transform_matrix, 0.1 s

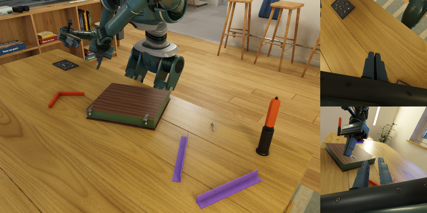R 392 -155 208, 34 94 0, 81 -30 50, 20. L 355 1 156, -23 -62 -75, -59 70 -40, 2. Base. Camera 1112 1070 661, -64 -56 -52, -66 75 0
right matrix: -0.469 0.814 0.344 0.392 0.171 -0.298 0.939 -0.155 0.866 0.499 0.001 0.208; gripper: 0.020
left matrix: -0.778 -0.587 -0.226 0.355 -0.352 0.703 -0.617 0.001 0.521 -0.401 -0.754 0.156; gripper: 0.002
base: 0.000 0.000 0.000

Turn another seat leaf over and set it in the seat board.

right matrix: -0.469 0.813 0.344 0.392 0.172 -0.298 0.939 -0.155 0.866 0.500 0.000 0.208
left matrix: -0.832 -0.528 -0.169 0.344 -0.417 0.797 -0.436 0.027 0.365 -0.292 -0.884 0.133; gripper: 0.000
